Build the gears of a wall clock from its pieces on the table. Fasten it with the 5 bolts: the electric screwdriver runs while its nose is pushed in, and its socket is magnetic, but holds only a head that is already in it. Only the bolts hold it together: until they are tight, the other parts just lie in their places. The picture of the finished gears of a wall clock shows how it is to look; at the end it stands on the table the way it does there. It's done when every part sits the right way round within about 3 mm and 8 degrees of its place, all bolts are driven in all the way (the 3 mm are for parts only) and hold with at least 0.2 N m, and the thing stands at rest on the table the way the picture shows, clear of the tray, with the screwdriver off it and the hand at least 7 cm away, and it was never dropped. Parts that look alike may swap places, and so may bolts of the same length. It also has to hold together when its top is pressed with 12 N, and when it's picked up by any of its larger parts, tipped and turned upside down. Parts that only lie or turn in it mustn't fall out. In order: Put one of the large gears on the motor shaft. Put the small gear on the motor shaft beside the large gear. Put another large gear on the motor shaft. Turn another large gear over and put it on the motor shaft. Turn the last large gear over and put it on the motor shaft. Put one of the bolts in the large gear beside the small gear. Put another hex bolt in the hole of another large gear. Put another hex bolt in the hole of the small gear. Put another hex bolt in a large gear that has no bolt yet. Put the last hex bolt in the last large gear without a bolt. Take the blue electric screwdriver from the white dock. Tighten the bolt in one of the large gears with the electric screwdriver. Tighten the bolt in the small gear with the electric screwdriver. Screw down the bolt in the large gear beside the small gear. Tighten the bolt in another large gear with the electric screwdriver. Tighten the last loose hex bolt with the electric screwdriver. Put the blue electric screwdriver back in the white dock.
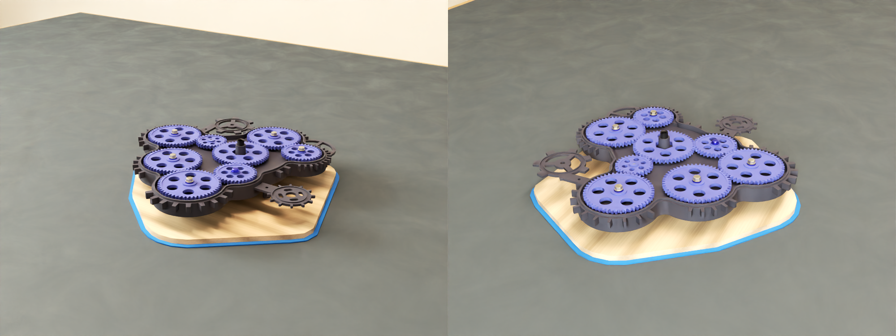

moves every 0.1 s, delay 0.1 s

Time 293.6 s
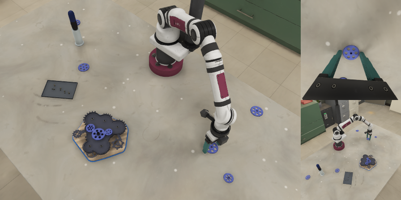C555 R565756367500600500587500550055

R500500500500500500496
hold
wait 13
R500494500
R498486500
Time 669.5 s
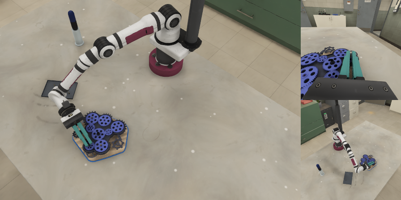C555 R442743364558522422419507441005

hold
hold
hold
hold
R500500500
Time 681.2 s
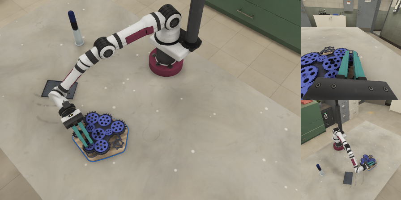C555 R442743364558522422419506442011

R489484516507499504500
R482488528512498507500
R476493538516497509500
R473496544519497511500
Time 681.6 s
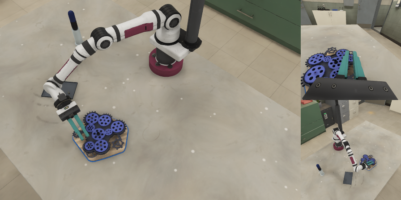C555 R438737371557532425419507442011

R472498546521497512500
R470500547521498513500
R468502549521499513500
R468504550520500514500
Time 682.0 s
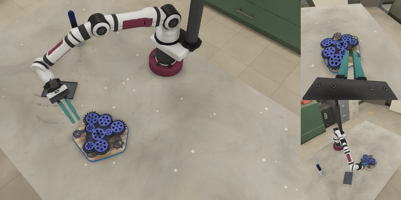C555 R429736387553556437420510441011

R468506551520500514500
R468508550520500514500
R468511550520500514500
R467514549519500515500
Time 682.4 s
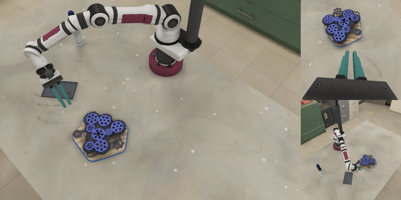C555 R416737407540580455417510444011

R467516548519501516500
R467518547518501516500
R468519545517501515500
R471520542516501514500
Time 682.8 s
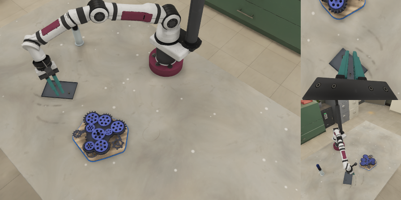C555 R401743429519596480415506448011

R476518536513501512500
R482513526510501510500
R488508517507500507500
R493504509
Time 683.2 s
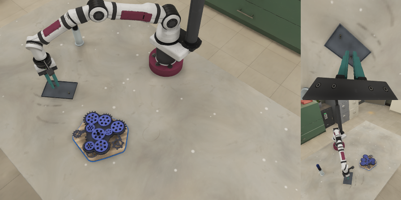C555 R392750442505600496413502450011

hold
hold
hold
hold
hold
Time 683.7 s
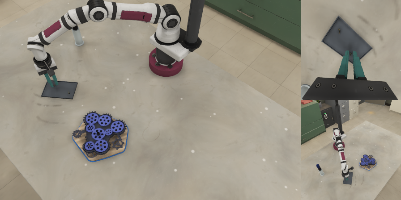C555 R390751445500600500414500450011

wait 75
R500502500500501500500
R500506500
R499508500500501500500
R499507500
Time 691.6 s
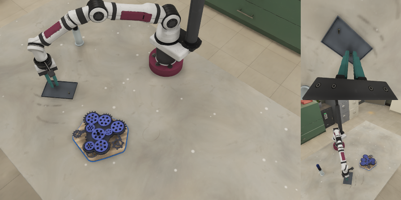C555 R390753445501600500413501451011

R500506500
R500505500
R500504500500500500488
hold
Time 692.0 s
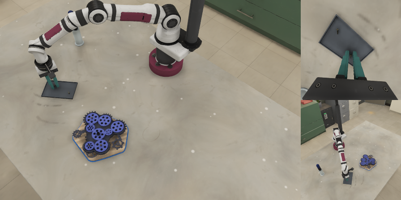C555 R390755445501600500413501451012

hold
hold
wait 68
R500496499
R501489499
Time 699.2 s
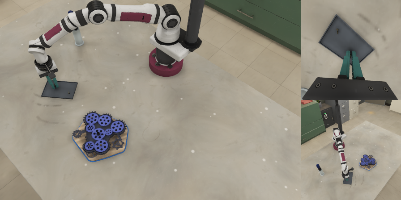C555 R390755445501600500413501451006

R508482494497498496500
R519479486493496490500
R531478478488494483500
R542478472484493478500
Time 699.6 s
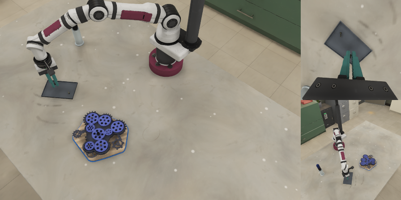C555 R393749443506600496414503449006

R549479468480493476500
R552481466478494476500
R552482465477496477500
R553482463477498478500
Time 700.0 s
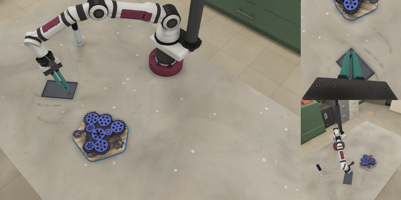C555 R408742432532592477421512440006

R552484463476500480500
R551486464476503481500
R549489465476506483500
R548491464477508486500
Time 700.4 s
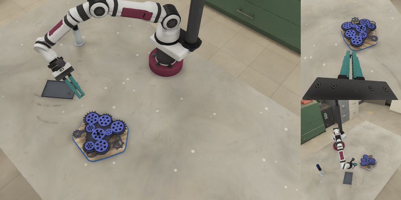C555 R432735415557564449426513434006

R546495464479510488500
R545498464480513490500
R543503465482515492500
R543507466485517495500
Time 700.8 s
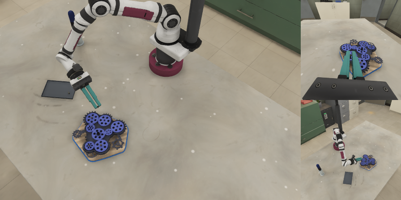C555 R449733402557539428420508440006

R537511471489516497500
R528512478493513499500
R518514486496509499500
R509515493498505500500
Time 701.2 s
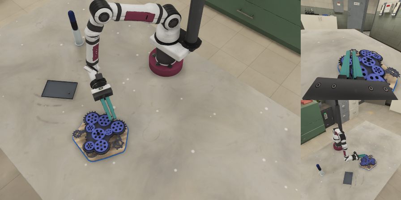C555 R466737388539520410408503460006

R503512498
hold
hold
hold
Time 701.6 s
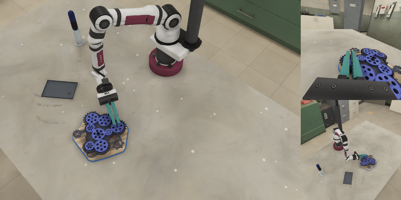C555 R468741386536518408407502464006

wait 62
R501501500500500499500
R501502500500500498500
R500502500
R500502500
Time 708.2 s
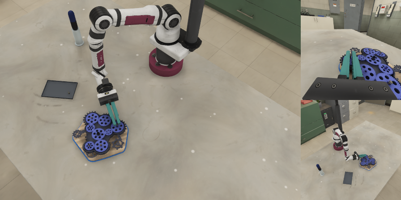C555 R468742386536518408407503464006

R500503500
hold
R500502500
hold
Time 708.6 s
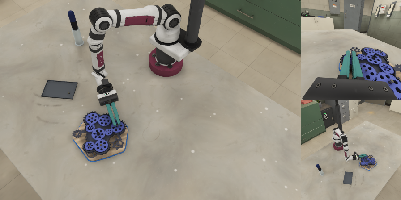C555 R468742386536517408407504464006

hold
hold
hold
hold
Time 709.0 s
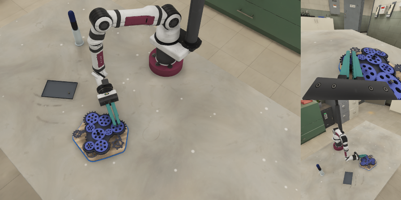C555 R468742386536517408407504464006

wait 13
R500501500
R500500500
R500499500500500503500
R500500499500500504500
R500501499500500503500
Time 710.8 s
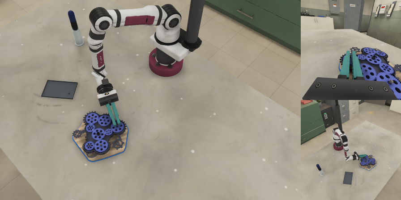C555 R468742386536518408407503464006

R500502499
hold
hold
hold
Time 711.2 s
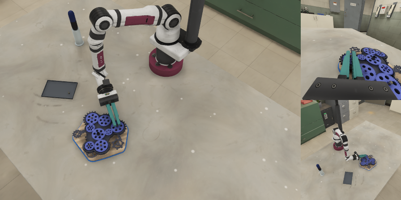C555 R468743386535519408407500464006

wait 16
R499501500501500498500
R499501500502500496500
R500502500502501496500
R500502500
R500503500
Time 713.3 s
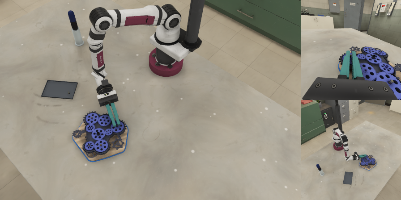C555 R468743386536519409407504464006

hold
hold
R500501500
hold
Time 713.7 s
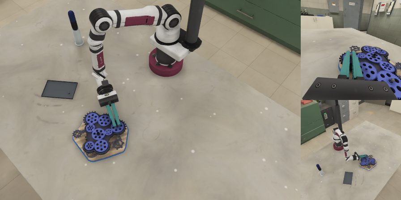C555 R468744386535519408406505465006

hold
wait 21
R500500500500499500515
R500500500500499500506
hold
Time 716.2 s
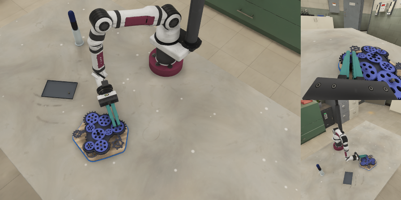C555 R468744386536519409407505464006

hold
hold
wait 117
R500495500
R500488501
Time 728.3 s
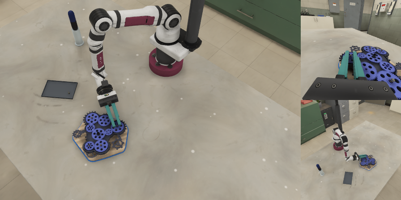C555 R468744386536519409407505464012

R496484504502497500500
R490483509505492499500
R480486518511486499500
R471492527518481500500
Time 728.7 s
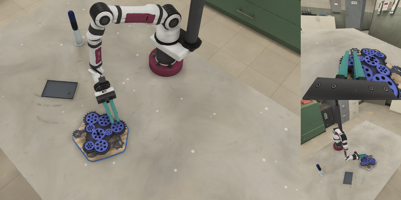C555 R467739387538521410408505462012

R463498534523480503500
R459503537527481507503
R457507538529485512500
R455510538530489516500
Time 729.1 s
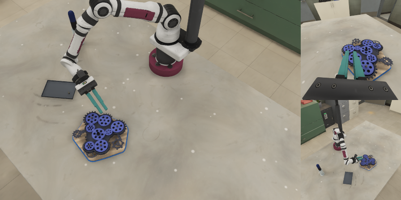C555 R455736399558542431420517443012

R453513538529493520496
R451516537528496523495
R450518536526499526500
R449520536524502529500
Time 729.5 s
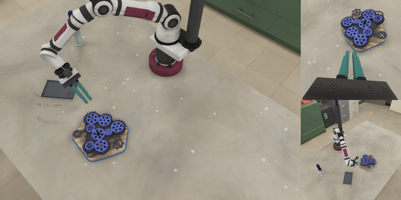C555 R434741416549581467423523441010

R452519533520504529500
R457518528516504528500
R466514521511503523500
R477509514507503517500
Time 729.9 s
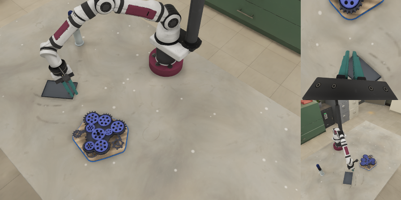C555 R414749430514599492414508450010

R487505508504502510500
hold
hold
hold
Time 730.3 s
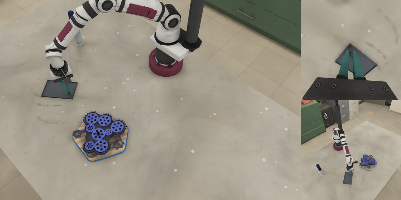C555 R408751434498600498412497452010

hold
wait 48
R500501500
R500505500500503501500
R500508501500505501500
